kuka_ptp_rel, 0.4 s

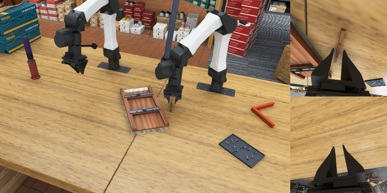R joints -8 1 104 63 89 -4, 340 -340 114, 20 -2 -98, 7 100 0, 23. L joints 39 7 120 45 99 49, 278 115 19, 20 4 -98, -18 98 0, 26. Camera 1211 289 725, -77 -26 -59, -34 94 3

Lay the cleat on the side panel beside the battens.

R: GRIP(22.5)
L: PTP_REL {A1 0.01, A2 0.00, A3 -0.01, A4 -0.13, A5 -0.08, A6 0.02}
L: GRIP(0.0)
